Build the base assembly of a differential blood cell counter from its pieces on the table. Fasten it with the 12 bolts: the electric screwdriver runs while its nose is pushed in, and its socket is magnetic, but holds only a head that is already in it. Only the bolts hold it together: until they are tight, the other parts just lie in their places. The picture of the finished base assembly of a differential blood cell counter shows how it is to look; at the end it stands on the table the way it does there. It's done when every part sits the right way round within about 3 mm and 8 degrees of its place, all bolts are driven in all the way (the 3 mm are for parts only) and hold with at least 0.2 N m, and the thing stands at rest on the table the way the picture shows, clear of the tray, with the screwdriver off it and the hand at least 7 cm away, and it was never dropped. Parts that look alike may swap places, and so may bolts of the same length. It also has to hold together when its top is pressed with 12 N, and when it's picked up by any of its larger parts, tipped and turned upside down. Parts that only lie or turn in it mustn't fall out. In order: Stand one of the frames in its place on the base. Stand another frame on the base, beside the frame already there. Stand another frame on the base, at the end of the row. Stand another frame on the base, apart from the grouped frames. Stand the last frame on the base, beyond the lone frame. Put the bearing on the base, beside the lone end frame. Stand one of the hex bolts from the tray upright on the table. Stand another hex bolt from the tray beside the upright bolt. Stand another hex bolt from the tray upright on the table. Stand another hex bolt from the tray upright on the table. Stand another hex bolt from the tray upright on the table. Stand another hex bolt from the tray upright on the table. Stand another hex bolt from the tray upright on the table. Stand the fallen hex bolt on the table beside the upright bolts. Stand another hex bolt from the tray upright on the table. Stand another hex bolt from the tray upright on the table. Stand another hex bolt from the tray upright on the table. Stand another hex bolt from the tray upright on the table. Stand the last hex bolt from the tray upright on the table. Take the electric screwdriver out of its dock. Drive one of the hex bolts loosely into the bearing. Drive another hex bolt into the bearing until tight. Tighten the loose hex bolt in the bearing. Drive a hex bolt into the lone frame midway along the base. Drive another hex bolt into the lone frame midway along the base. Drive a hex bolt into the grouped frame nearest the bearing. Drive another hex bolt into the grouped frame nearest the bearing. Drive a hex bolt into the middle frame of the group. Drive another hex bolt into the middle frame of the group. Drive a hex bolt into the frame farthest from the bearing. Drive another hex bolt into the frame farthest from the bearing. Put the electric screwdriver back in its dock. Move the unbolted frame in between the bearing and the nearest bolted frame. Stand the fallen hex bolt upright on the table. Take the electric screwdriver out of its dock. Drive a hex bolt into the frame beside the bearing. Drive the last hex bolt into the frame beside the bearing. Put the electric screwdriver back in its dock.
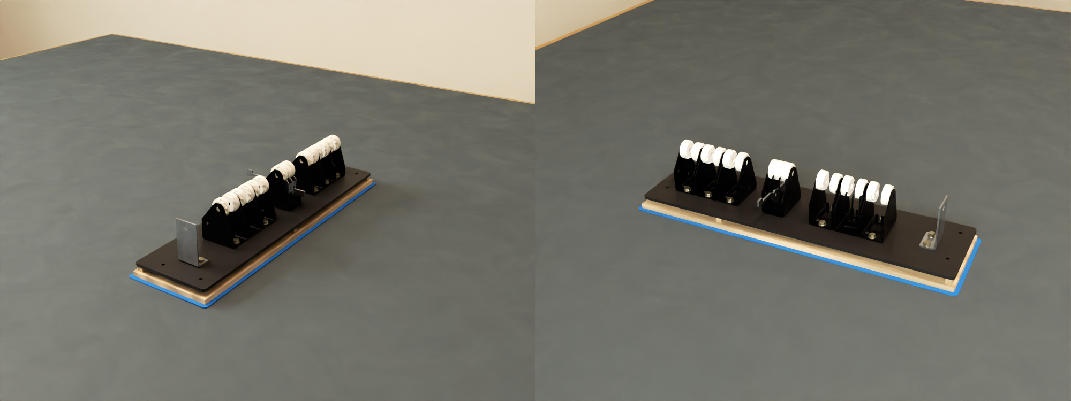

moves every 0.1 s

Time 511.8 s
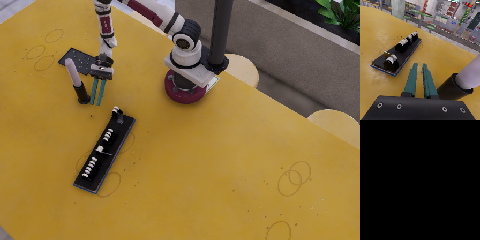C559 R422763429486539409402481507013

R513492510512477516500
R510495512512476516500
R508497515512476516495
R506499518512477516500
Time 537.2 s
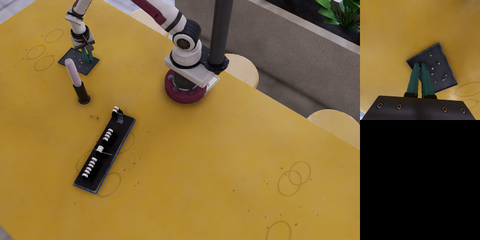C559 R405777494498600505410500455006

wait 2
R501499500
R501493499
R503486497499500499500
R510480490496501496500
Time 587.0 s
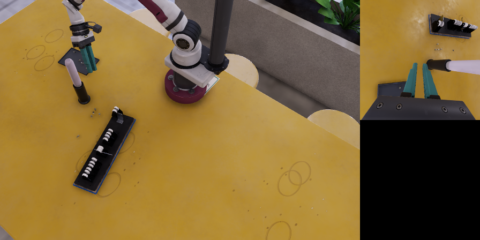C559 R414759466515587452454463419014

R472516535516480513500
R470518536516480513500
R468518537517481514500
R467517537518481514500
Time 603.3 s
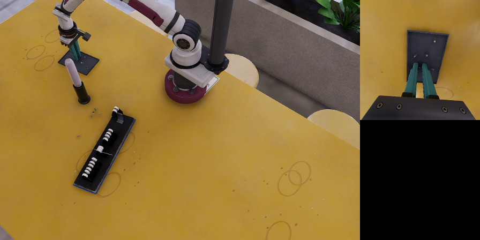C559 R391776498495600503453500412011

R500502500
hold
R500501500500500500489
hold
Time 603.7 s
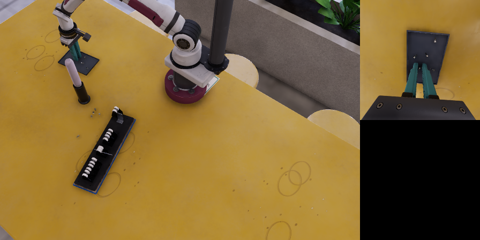C559 R391777498495600503453500412010

hold
hold
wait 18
R500499499
R501493498499500499500
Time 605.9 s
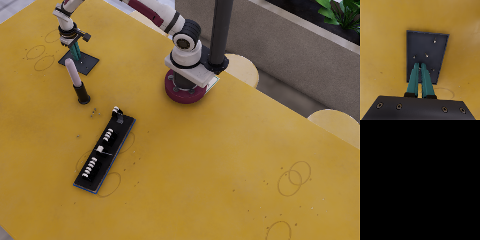C559 R391776498495600503453500412006

R506488493497501498500
R517486484493504495500
R527488475489507492500
R535489468485509489500
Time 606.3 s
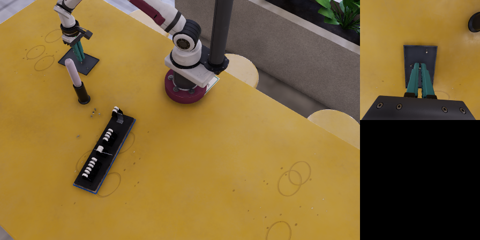C559 R399771491502600492447494416006

R538488463482510488500
R538485459481511487500
R536482456481511487500
R533480456480512488500
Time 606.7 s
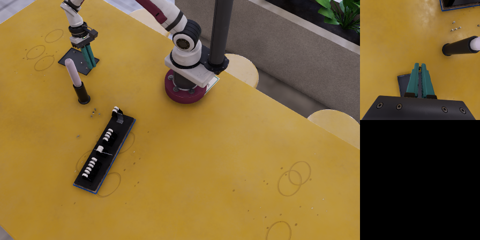C559 R414765474515593467433485428006

R531480456480513488500
R528482455479514488500
R526484454479515488500
R522486454478517488500
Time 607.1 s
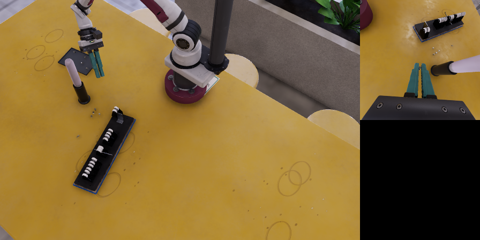C559 R425758456518578440417479448006

R517488455478518489500
R512491458479519489500
R508496463481520490500
R503501467482522491500
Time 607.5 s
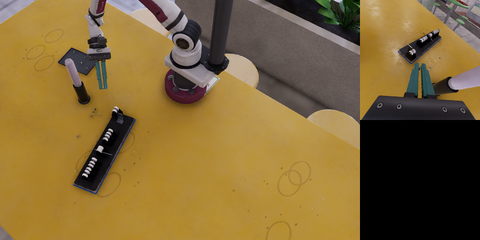C559 R430755439509556417404482478006

R498506471483523491500
R494513477484524492500
R492520483486524492500
R490526489488524493500
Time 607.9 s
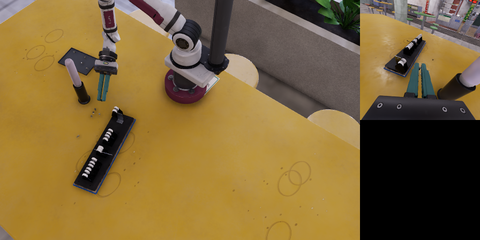C559 R427761430485537408401493513006

R491529494492521494500
R495530498495515496500
R498526500498509497500
R499519499
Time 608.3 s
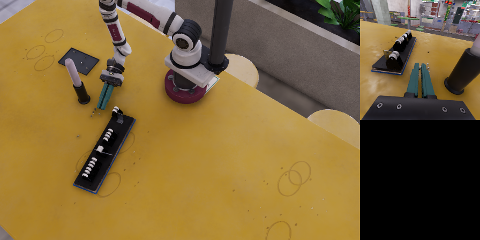C559 R425772429470531410405500532006

R499513499
R499507500
hold
R500501500
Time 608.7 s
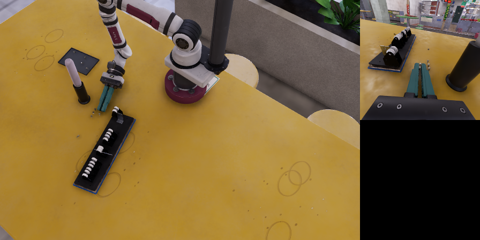C559 R425775429470532410405500532006

hold
R500500500
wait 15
R500500500500500500515
R500500500500500500507
hold
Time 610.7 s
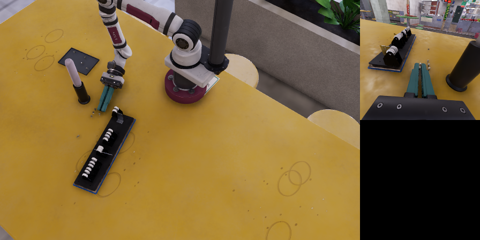C559 R425775429470532410405500532007

hold
hold
hold
hold
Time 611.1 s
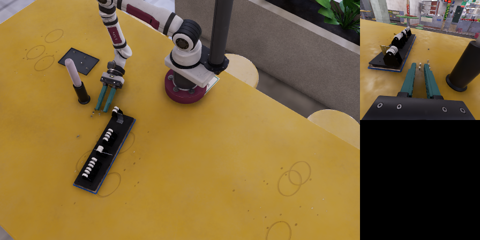C559 R425775429470532410405500532016

hold
hold
R500499501
R501498503
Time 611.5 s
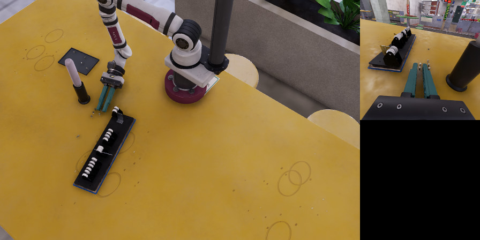C559 R425775429470532410405500532013

R502494505
R502489507
R503487507500499499500
R505487507500498497500
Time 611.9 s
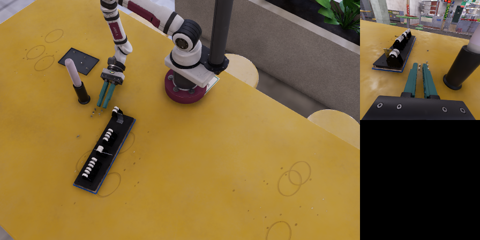C559 R426771432470532410405500532013

R508490506500496492500
R510493504500493485500
R511496505501492480500
R511498507504492478503
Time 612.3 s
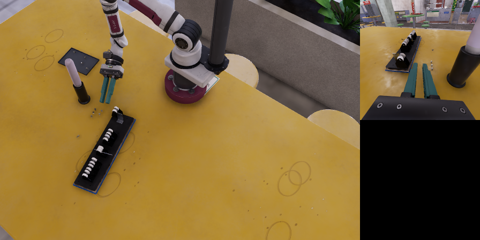C559 R430768434484537409405518524013

R510499510507493477500
R509499512510493477495
R506498516512495478500
R504498519514497479500
